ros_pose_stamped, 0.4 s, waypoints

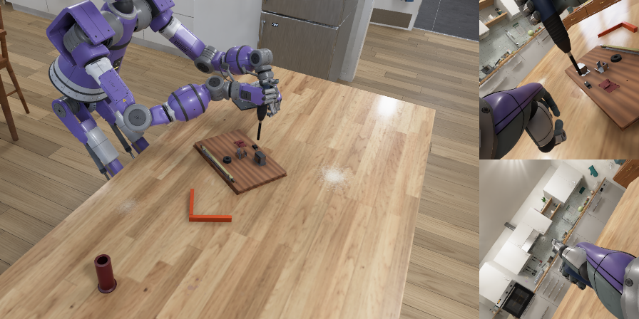R 693 54 1037, 65 76 8, 76 -65 2, 0, tips 66 95 80, 22 45 82, 5 42 80, -11 39 78. L 632 156 847, 0 0 -100, -81 58 0, 1, tips 17 -35 106, 18 -59 108, 7 -43 74, -10 -40 66. Base. Camera 1054 -1205 1717, -28 74 -62, 91 41 8
right_pose: {position: {x: 0.6925, y: 0.0544, z: 1.0372}, orientation: {x: -0.613, y: -0.288, z: -0.671, w: 0.301}}
right_gripper: {position: 0.0000}
right_thumb: {thumb_x: 0.0656, thumb_y: 0.0947, thumb_z: 0.0801}
right_index: {index_x: 0.0216, index_y: 0.0450, index_z: 0.0820}
right_middle: {middle_x: 0.0047, middle_y: 0.0419, middle_z: 0.0797}
right_ring: {ring_x: -0.0112, ring_y: 0.0393, ring_z: 0.0777}
left_pose: {position: {x: 0.6320, y: 0.1556, z: 0.8469}, orientation: {x: -0.458, y: 0.889, z: 0.000, w: 0.001}}
left_gripper: {position: 0.0011}
left_thumb: {thumb_x: 0.0171, thumb_y: -0.0352, thumb_z: 0.1061}
left_index: {index_x: 0.0182, index_y: -0.0594, index_z: 0.1083}
left_middle: {middle_x: 0.0065, middle_y: -0.0432, middle_z: 0.0740}
left_ring: {ring_x: -0.0099, ring_y: -0.0404, ring_z: 0.0657}
base: {forward: 0.0000, left: 0.0000, turn_left: 0.000}

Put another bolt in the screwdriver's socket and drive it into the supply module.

right_pose: {position: {x: 0.6690, y: 0.0581, z: 1.0692}, orientation: {x: -0.596, y: -0.324, z: -0.651, w: 0.340}}
right_thumb: {thumb_x: 0.0642, thumb_y: 0.0953, thumb_z: 0.0801}
right_index: {index_x: 0.0215, index_y: 0.0456, index_z: 0.0773}
right_middle: {middle_x: 0.0048, middle_y: 0.0423, middle_z: 0.0750}
right_ring: {ring_x: -0.0113, ring_y: 0.0396, ring_z: 0.0741}
left_pose: {position: {x: 0.5762, y: 0.2316, z: 0.8479}, orientation: {x: -0.499, y: 0.867, z: -0.005, w: 0.001}}
left_gripper: {position: 0.0012}
left_thumb: {thumb_x: 0.0171, thumb_y: -0.0353, thumb_z: 0.1061}
left_index: {index_x: 0.0182, index_y: -0.0593, index_z: 0.1082}
left_middle: {middle_x: 0.0057, middle_y: -0.0434, middle_z: 0.0739}
left_ring: {ring_x: -0.0099, ring_y: -0.0404, ring_z: 0.0658}
base: {forward: -0.0001, left: -0.0001, turn_left: 0.000}
